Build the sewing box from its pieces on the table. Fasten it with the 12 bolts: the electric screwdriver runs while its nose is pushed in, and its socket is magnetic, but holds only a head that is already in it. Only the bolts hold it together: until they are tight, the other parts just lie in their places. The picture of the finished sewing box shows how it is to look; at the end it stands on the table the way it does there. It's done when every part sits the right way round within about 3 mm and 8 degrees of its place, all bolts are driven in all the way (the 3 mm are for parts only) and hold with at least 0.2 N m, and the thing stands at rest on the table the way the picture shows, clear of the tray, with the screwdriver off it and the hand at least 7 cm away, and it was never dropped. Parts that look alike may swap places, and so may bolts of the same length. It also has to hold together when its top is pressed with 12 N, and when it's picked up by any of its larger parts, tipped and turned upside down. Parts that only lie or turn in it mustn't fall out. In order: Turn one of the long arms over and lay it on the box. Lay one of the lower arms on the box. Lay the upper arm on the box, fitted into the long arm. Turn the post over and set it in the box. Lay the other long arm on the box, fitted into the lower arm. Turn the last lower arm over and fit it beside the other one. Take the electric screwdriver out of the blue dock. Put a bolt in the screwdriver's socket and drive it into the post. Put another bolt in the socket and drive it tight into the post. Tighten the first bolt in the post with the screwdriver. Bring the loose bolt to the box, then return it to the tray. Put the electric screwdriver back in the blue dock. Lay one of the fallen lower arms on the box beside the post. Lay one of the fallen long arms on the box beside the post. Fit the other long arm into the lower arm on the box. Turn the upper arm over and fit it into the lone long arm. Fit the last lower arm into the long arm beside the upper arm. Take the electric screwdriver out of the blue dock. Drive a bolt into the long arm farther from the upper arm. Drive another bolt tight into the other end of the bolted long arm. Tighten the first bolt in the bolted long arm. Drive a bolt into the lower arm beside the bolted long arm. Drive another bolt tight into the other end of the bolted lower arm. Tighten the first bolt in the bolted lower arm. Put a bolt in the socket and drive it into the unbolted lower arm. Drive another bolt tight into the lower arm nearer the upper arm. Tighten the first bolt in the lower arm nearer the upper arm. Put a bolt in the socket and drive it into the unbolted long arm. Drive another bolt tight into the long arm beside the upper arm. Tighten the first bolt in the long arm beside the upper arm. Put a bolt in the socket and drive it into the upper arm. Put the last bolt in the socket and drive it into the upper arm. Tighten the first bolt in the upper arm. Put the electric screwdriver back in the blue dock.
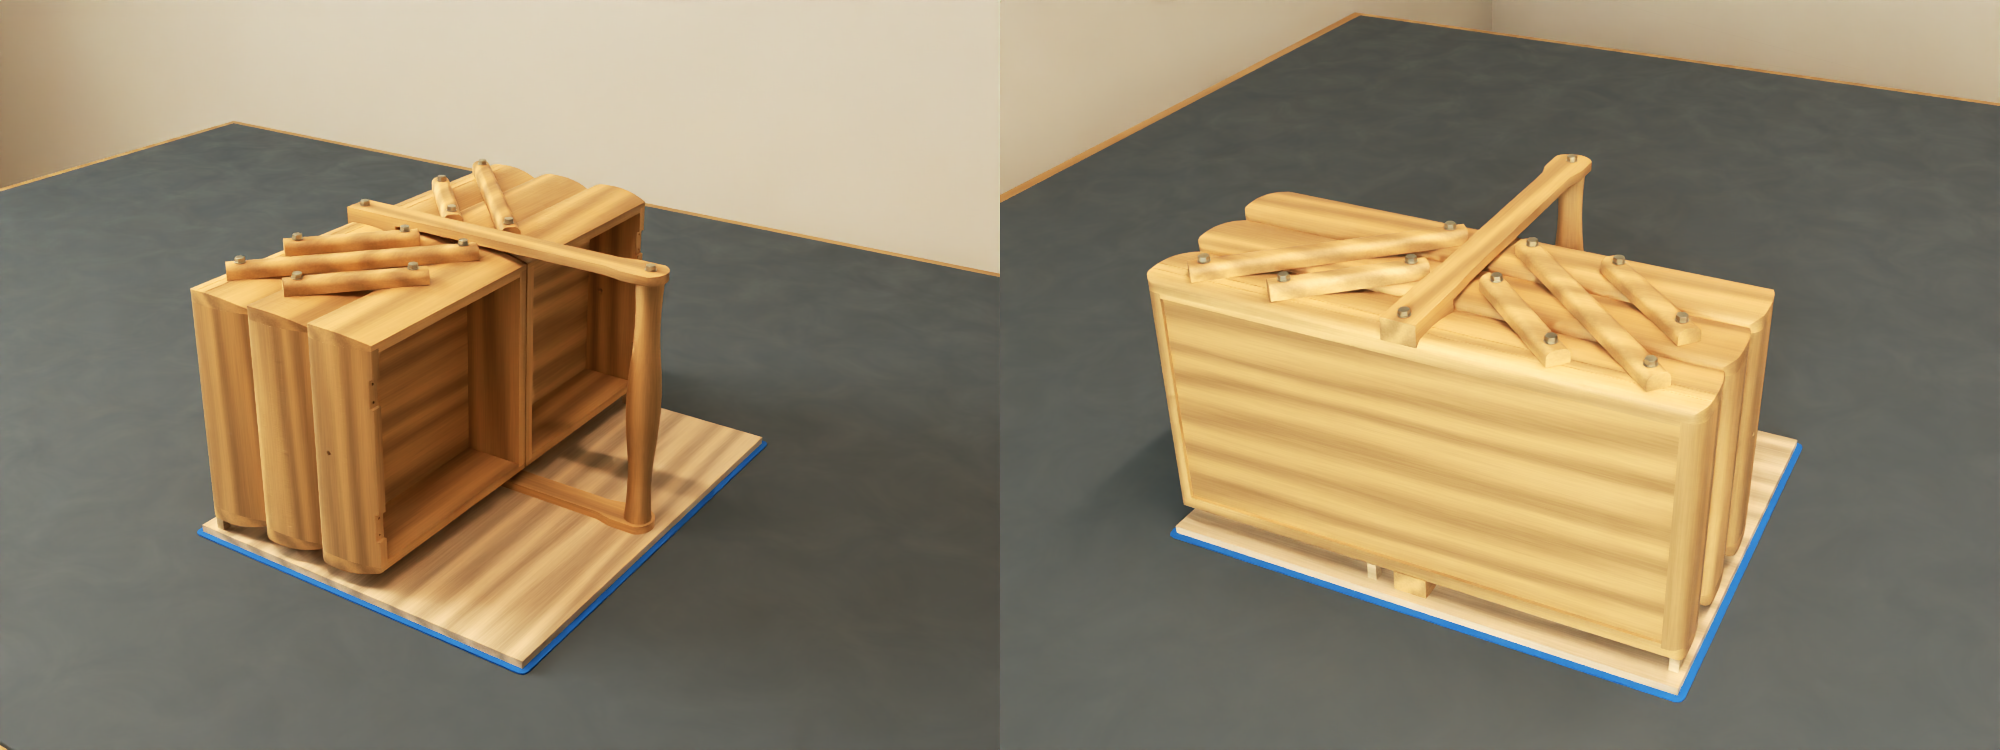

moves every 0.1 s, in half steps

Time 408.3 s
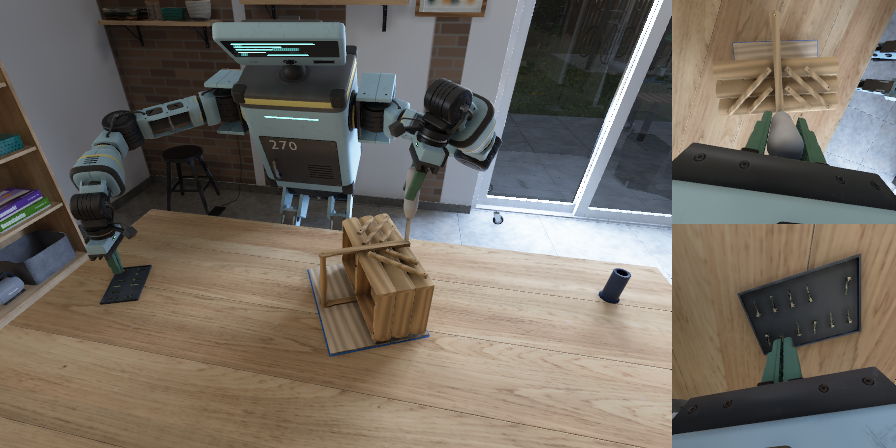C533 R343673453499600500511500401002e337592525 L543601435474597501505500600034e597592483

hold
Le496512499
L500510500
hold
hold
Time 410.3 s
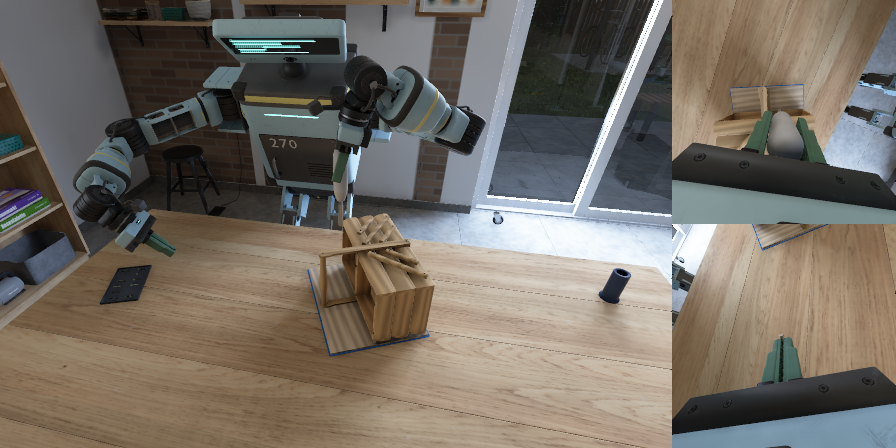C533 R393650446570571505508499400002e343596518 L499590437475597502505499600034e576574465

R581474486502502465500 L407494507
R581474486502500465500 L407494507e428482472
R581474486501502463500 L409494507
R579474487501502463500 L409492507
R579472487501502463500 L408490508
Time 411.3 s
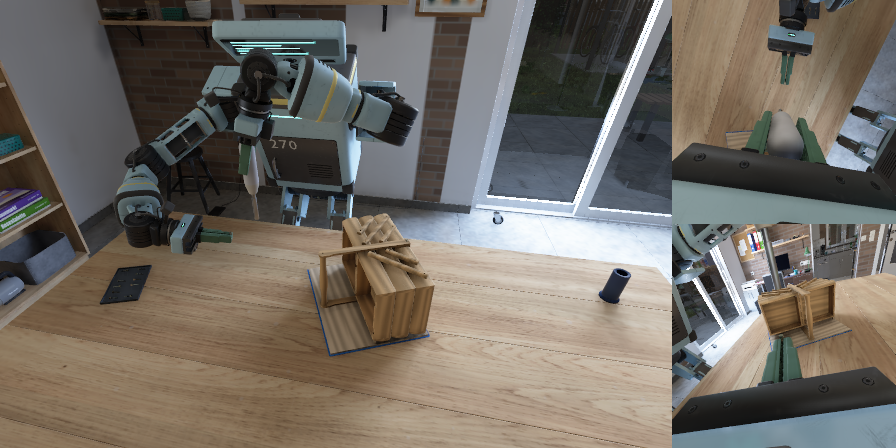C533 R437634440599513505505499400002e356614510 L448587440475597502505500600034e533564455

R558488500503500477500 L435508504
R540482495500502486500 L456502501
R524488499499500493500 L479504501
R513496502 L493504501
hold
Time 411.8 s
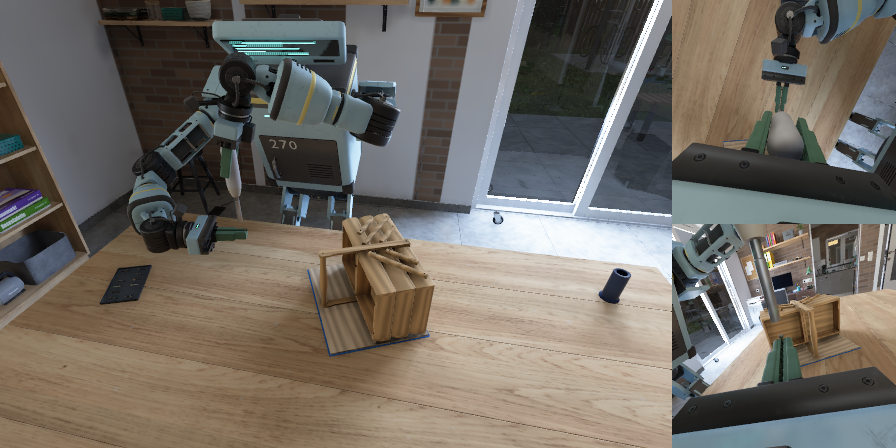C533 R445631440600503505505499400002e361619508 L440589440474597502505500600034e523564456

hold
hold
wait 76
L503498500
L508506500
L513516499
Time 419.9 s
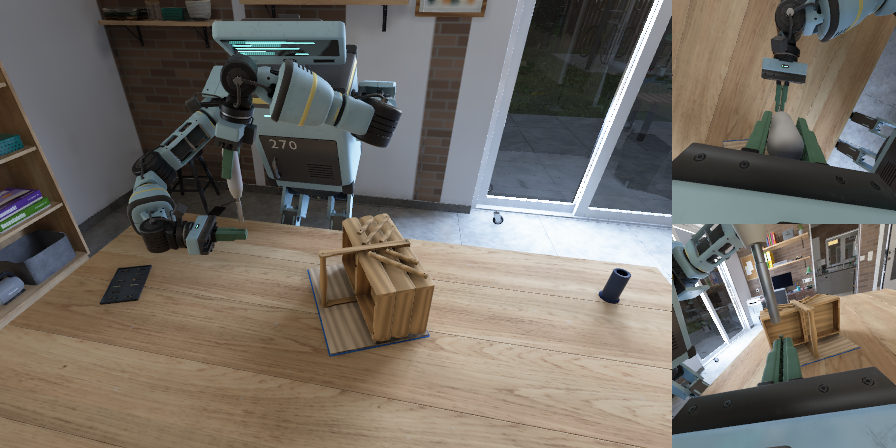C533 R445631440600503505505499400002e361619508 L441591440474597502505500600034e525566456

L510520499
L506518500
L501516501
L499516501
R500498500 L500514500
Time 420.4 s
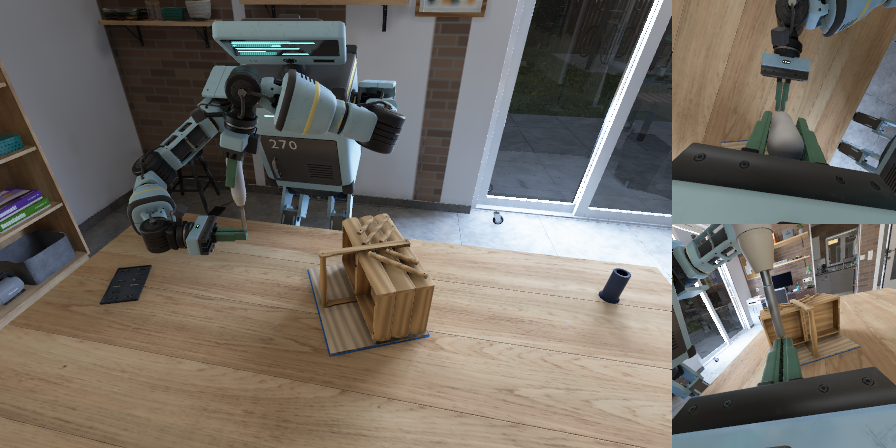C533 R445631440600503505505499400002e361619508 L442595440474597502505500600034e526568455

R500496500 L500512500
L500512500
L500514500
L503514500
L503512500
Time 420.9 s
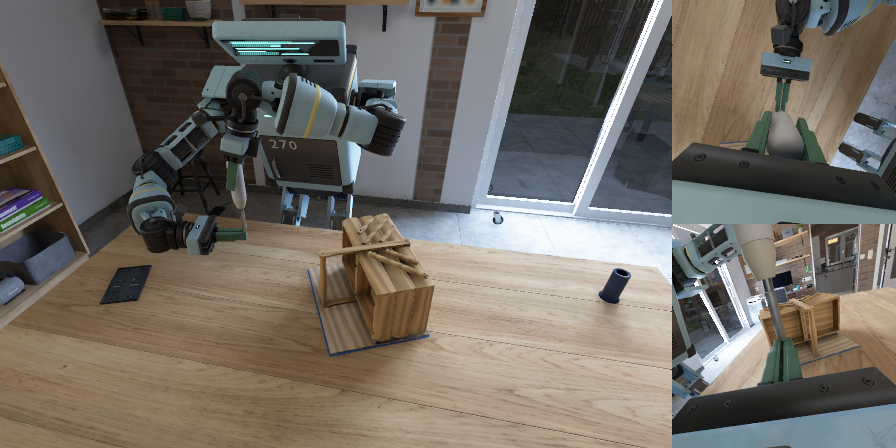C533 R445631440600504505505499400002e361619508 L442597440474596502505500600034e527570455

L501512499
L500512500
hold
R500494500500500497500
hold
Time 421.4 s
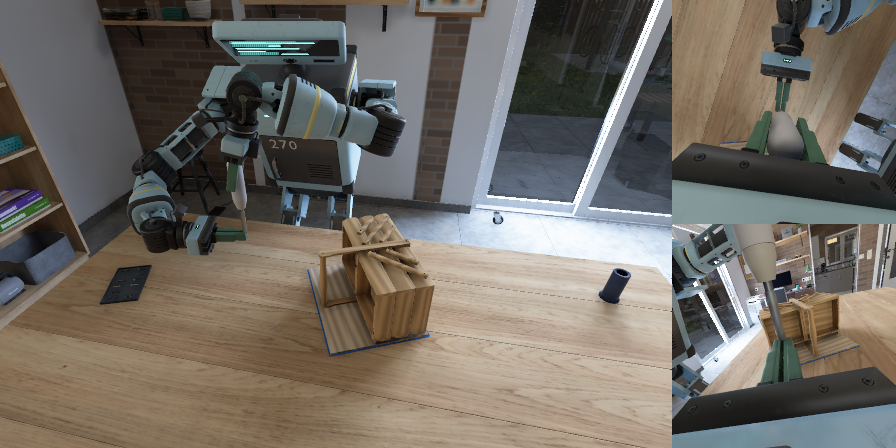C533 R445632440600504504504500400002e361619508 L442597440474597501505500600034e527570455

hold
hold
hold
hold
hold
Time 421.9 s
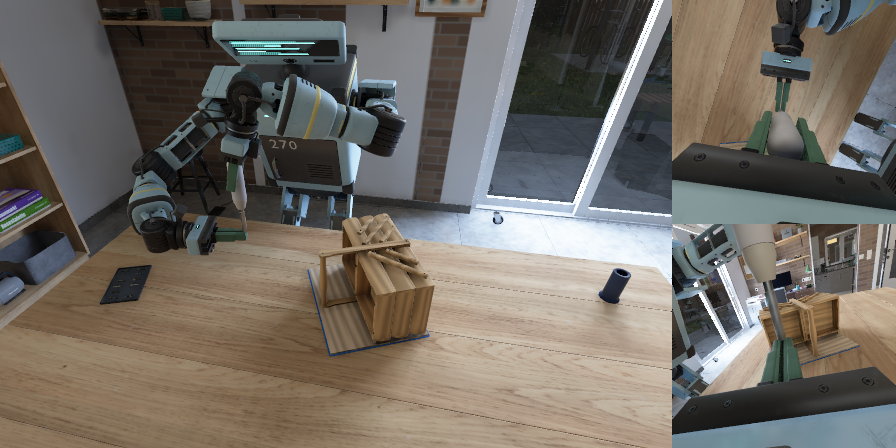C533 R445631440600504504504500400002e361619508 L442597440474596502505500600034e527570455

hold
hold
L500500500
L500492500
L499494501
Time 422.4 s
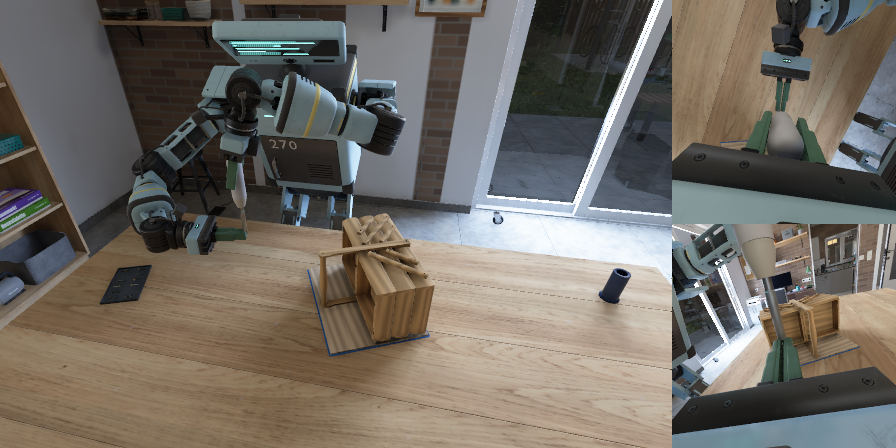C533 R445631440600503504504499400002e361619508 L442596440474597502505500600034e527569455

R501500501500500500523
hold
L500502500
hold
hold
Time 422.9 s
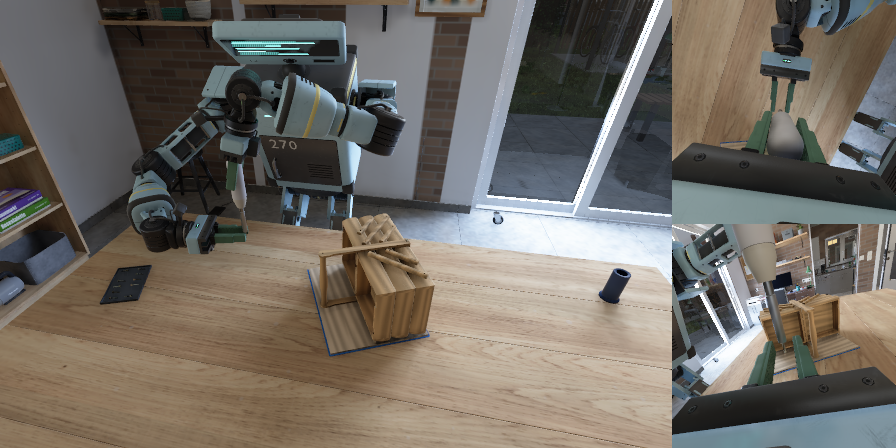C533 R445631440600503504504499400025e361619508 L442596440474597502505499600034e527570455

hold
L501494501
R494500500 L501480501
R489500500 L504466499
R477500500500500503500 L516466493
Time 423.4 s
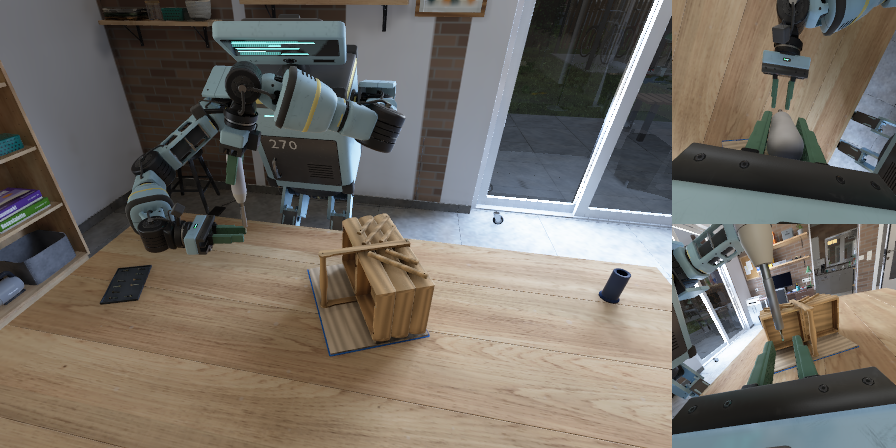C533 R443631440600503504504499400025e361619508 L442592440474597502505500600034e526568455

R465504501500500506500 L534474489
R450510500500500514500 L558486480
R439516500500500525500 L578496472
R431520503499500531500 L588504468
R425524503499500534497 L591504465e576508501
